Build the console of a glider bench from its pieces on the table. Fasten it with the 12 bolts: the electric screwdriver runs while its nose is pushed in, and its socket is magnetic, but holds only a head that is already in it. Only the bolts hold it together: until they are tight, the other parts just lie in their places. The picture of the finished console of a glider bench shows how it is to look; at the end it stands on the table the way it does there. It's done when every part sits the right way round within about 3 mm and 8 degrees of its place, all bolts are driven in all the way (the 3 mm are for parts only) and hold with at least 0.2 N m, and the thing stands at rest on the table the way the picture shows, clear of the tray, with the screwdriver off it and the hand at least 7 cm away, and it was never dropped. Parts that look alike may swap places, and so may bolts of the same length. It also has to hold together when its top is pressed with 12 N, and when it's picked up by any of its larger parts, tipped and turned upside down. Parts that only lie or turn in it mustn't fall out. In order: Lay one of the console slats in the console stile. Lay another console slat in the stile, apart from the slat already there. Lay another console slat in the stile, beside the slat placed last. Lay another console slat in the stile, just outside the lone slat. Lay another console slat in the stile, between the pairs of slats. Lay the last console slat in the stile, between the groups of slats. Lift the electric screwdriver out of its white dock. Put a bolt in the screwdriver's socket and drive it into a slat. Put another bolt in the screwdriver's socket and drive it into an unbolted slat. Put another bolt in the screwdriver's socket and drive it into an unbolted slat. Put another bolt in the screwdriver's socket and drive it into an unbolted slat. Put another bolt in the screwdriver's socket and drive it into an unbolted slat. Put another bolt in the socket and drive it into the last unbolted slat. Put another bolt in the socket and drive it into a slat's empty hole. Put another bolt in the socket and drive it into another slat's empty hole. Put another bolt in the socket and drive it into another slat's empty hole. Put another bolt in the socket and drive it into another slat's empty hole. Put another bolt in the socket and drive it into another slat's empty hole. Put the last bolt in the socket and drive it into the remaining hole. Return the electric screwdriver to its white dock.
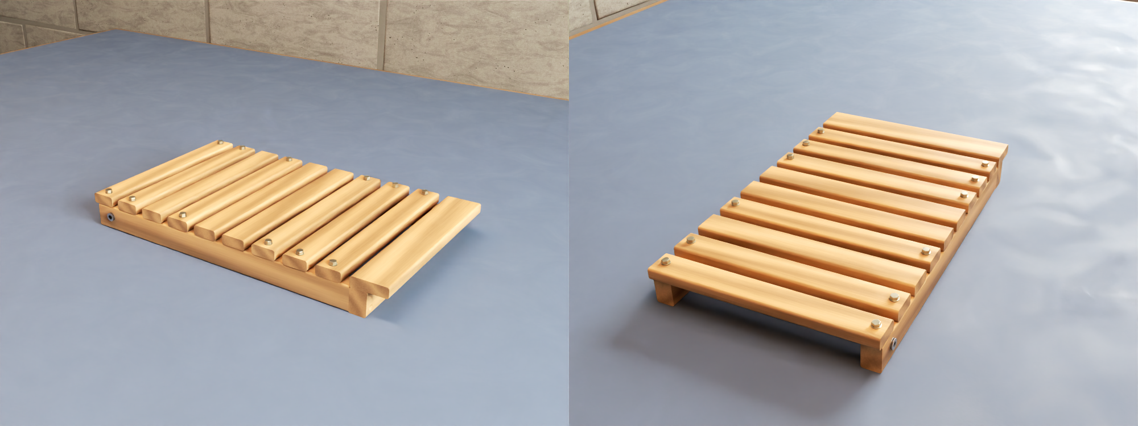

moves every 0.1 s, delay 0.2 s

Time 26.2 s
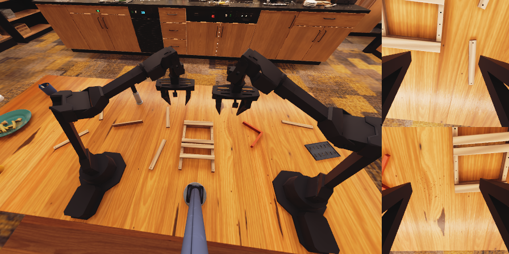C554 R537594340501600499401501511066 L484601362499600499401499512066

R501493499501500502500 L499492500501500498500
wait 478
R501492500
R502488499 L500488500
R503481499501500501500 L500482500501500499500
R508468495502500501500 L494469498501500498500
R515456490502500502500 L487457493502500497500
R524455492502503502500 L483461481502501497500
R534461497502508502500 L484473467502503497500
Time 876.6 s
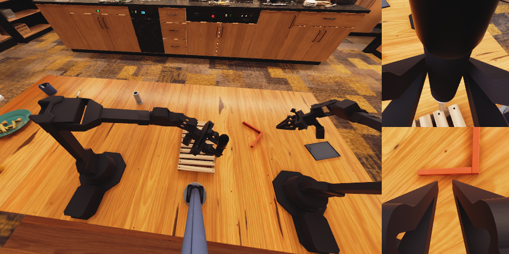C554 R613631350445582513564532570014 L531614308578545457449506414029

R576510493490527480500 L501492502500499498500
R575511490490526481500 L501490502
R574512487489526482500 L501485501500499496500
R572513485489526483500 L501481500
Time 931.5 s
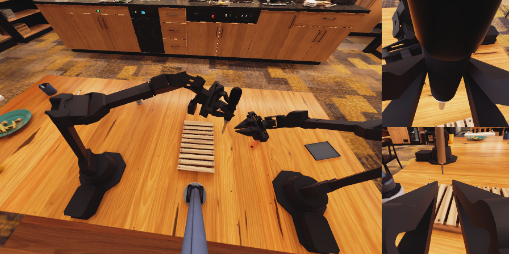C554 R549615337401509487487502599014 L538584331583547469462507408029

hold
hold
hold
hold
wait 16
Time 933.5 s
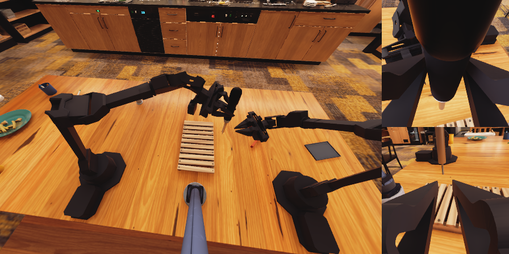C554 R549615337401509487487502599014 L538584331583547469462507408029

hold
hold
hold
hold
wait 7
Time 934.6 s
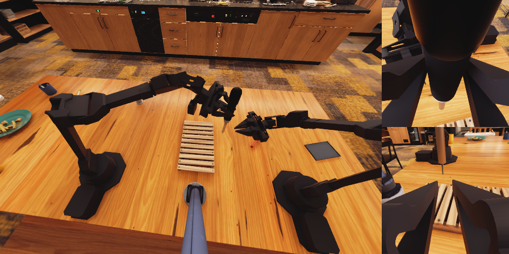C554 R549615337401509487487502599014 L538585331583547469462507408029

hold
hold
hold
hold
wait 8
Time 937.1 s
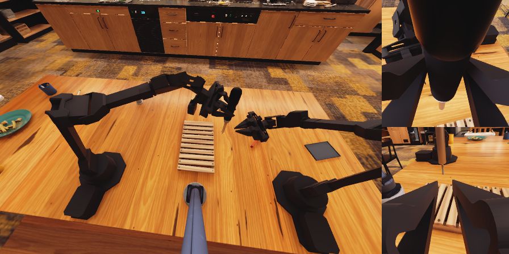C554 R549615337401509487487502599014 L538585331583547469462507408029

hold
hold
hold
hold
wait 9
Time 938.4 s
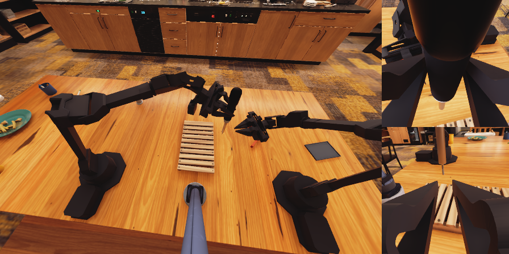C554 R549615337401509487487502599014 L538585331583547469462507408029

hold
hold
hold
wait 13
R500490501502500501500
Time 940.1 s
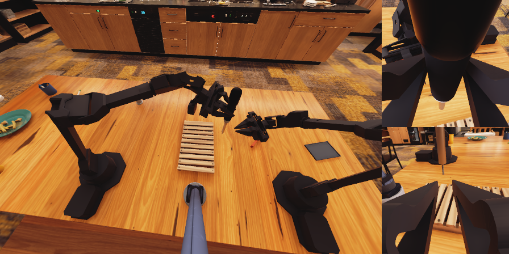C554 R549615337401509487487502599014 L538585331583547469462506408029

R500481501
R500469500503500502500
R500455500
R503458499506500497500
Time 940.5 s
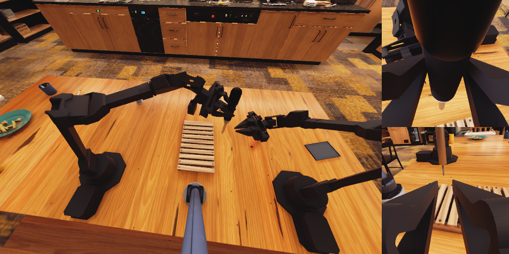C554 R549613337401509486487504599014 L538585331583547469462506408029

R510475497508502486500
R519497496511505476500
R529516498513508469500
R536527501515511467500
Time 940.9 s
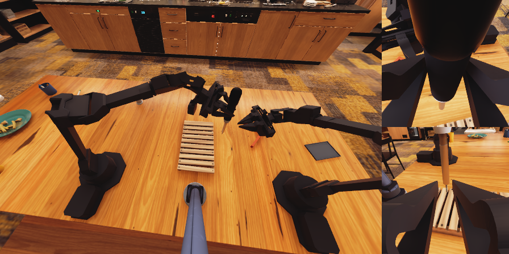C554 R551605336402517487487503599014 L538585331583547469462506408029

R543534504515512466500
R548536508515513466500
R551536511516513466500
R549536511517511466486
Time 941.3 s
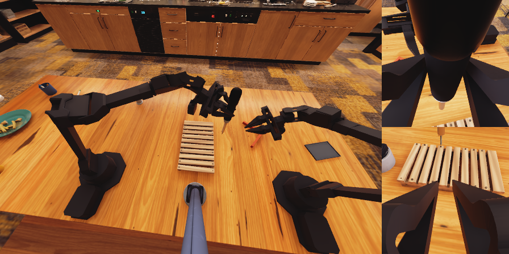C554 R562614336414551501497493600014 L538585331583547469462506408029

R542537508518506466500
R524533499517498470500
R495522483515487479500
R471510468511478488500
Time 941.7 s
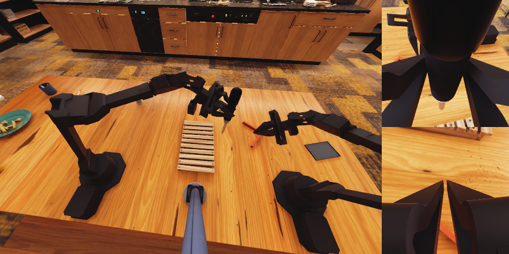C554 R577627338440578520503477597000 L538585331583547469462506408029

R456501457507473495500
R453497452504472498500
R455496449503473500500
R458495447502473501500
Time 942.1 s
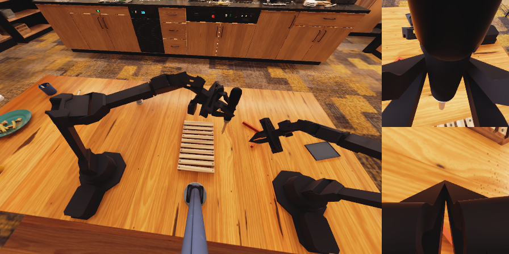C554 R569632328448584515477469592000 L538585331583547469462506408029

R458494447502474502500
R455494450501475502500
R448496457501477502500
R441498466501481502500
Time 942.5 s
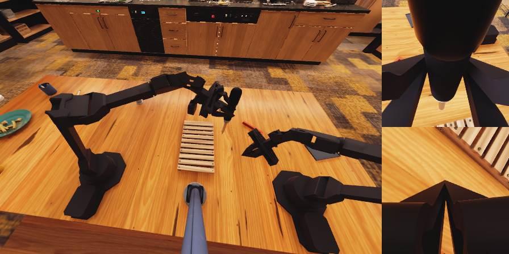C554 R556633311446584500451469581000 L538585331583547469462506408029

R436501478501487502500
R433505487501491503500
R432510493500495503500
R436516494501496502500
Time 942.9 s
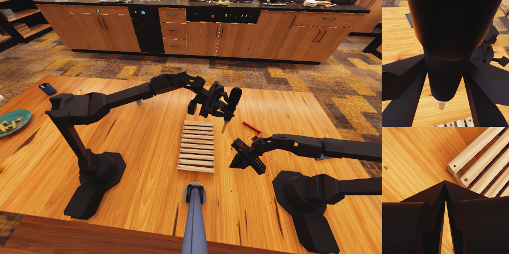C554 R539634300448584489435469569000 L538585331583547469462506408029

R444521494501497502500
R457523496
R475525502
R489522507500501501500
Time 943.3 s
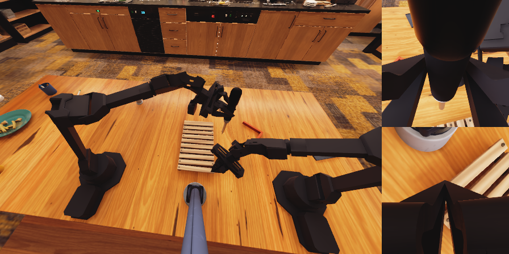C554 R521641297448584486432469566000 L538585331583547469462506408029

R496517509
R500512508
R501508506500501501500
R500505504
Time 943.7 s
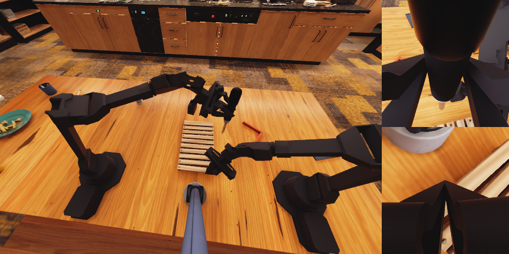C554 R517649298448584486431469566000 L538585331583547469462506408029

R499503503
hold
R499500503
R500500503
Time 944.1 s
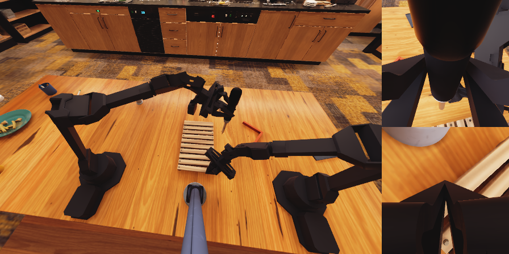C554 R517651299448584486431469566000 L538585331583547469462506408029

R500501503
hold
R500500502
R500500502
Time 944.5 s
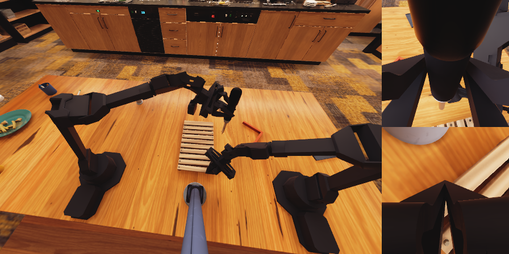C554 R517652300448584486431468566000 L538585331583547469462506408029

hold
R499500503
hold
R499499502
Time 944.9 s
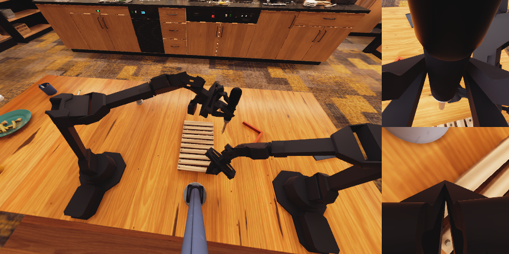C554 R518652300448584486432469566000 L538585331583547469462506408029

R500499501
R500500501501500500500
R501501500
hold
R500500500500500500500
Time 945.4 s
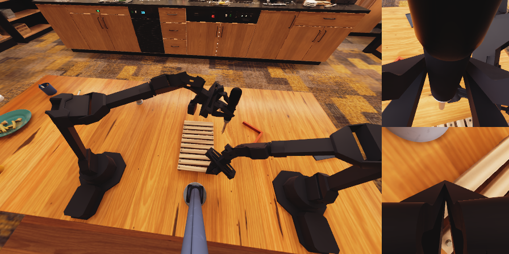C554 R518653300448584486432469566000 L538585331583547469462506408029

hold
hold
hold
hold
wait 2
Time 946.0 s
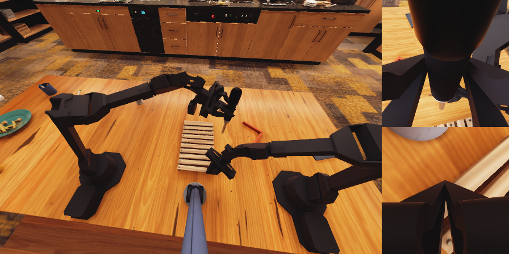C554 R518653300448585486431469566000 L538585331583547469462506408029

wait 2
R500499501
R500499501500499500500
R501500502
R503501502500499499500
R504502502
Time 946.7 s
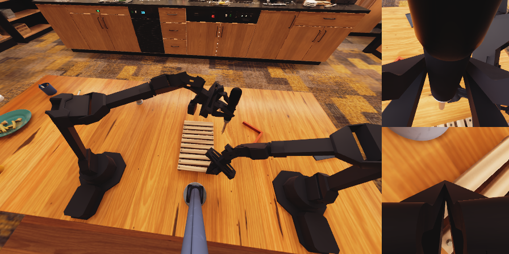C554 R518653300448585486431469565000 L538585331583547469462506408029

R505503503
R505503503499500498500
hold
hold
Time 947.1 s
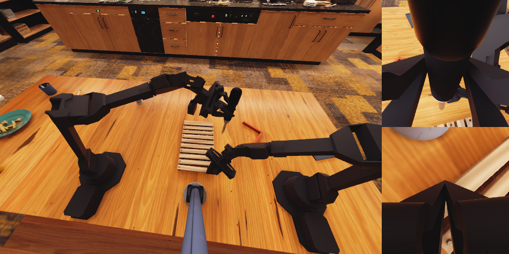C554 R518653300448585486431468565000 L538585331583547469462506408029

hold
R504503503500500499500
hold
hold
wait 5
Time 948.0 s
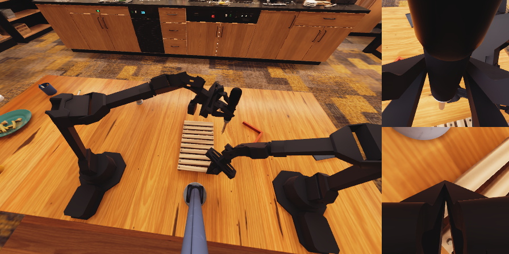C554 R518653300449585485430469565000 L538585331583547469462506408029

hold
hold
hold
hold
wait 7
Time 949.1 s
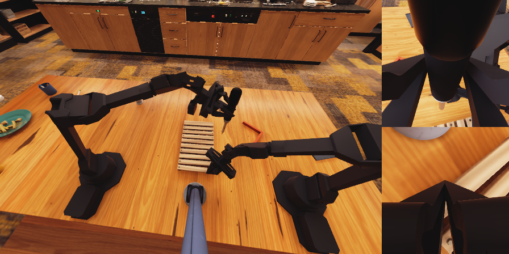C554 R518653300449585485430469565000 L538585331583547469462506408029

hold
hold
hold
hold
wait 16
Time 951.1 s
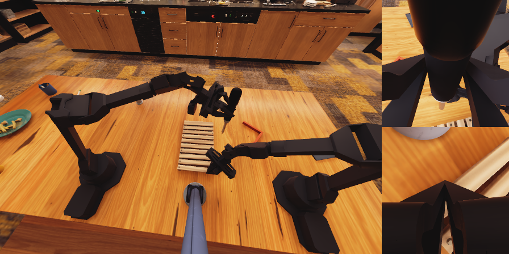C554 R518653300449585485430469565000 L538585331583547469462506408029

hold
hold
hold
hold
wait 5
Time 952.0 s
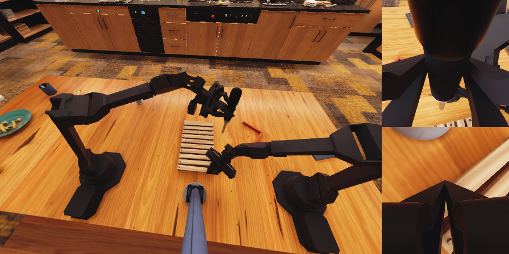C554 R518653300449585485430469565000 L538585331583547469462506408029

hold
hold
hold
hold
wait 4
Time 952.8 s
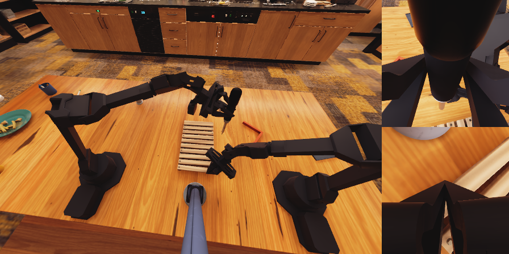C554 R518653300449585485430469565000 L538585331583547469462506408029

hold
hold
hold
hold
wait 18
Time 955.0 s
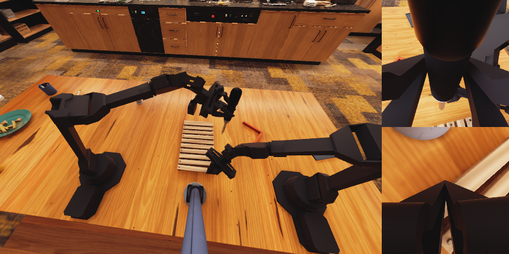C554 R518653300449585485430469565000 L538585331583547469462506408029

hold
hold
hold
R503503504
hold
hold
hold
R503503505
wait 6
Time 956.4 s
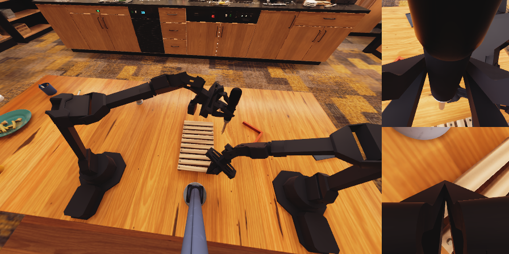C554 R518653300449585485430469565000 L538585331583547469462506408029

hold
hold
hold
hold
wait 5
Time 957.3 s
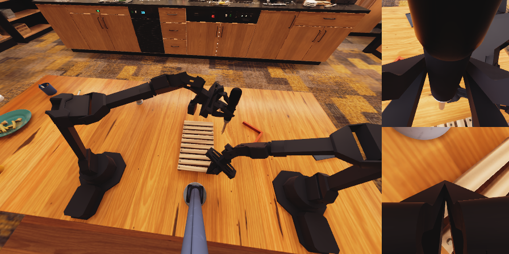C554 R518653300449585485430469565000 L538585331583547469462506408029

hold
hold
hold
hold
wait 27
